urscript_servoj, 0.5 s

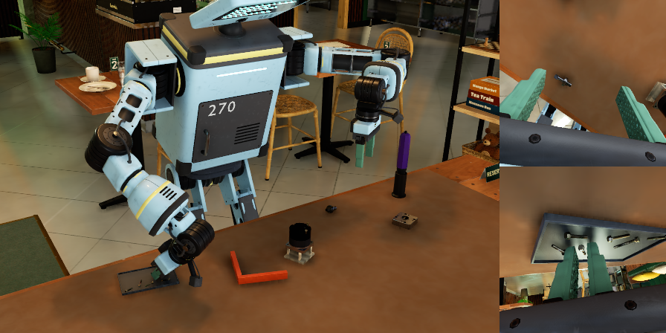R joints 91 45 -112 76 93 -95 11, 373 -396 19, -61 -26 -75, 39 -92 0, 12. L joints 106 54 -89 117 88 -90 92, 429 247 223, 0 0 -100, 50 -87 0, 80. Torso joints 465. Camera 1559 -826 870, -78 47 -40, 52 86 -1
servoj([1.5928, 0.7769, -1.9461, 1.3347, 1.6256, -1.6602, 0.1911]) # right
rq_move(227) # right
servoj([1.8515, 0.9489, -1.5479, 2.0350, 1.5387, -1.5666, 1.6070]) # left
rq_move(68) # left
set_torso([0.465])

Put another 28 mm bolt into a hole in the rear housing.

servoj([1.5932, 0.7805, -1.9464, 1.3401, 1.6238, -1.6592, 0.1937]) # right
rq_move(244) # right
servoj([1.8531, 0.9478, -1.5472, 2.0351, 1.5394, -1.5681, 1.6080]) # left
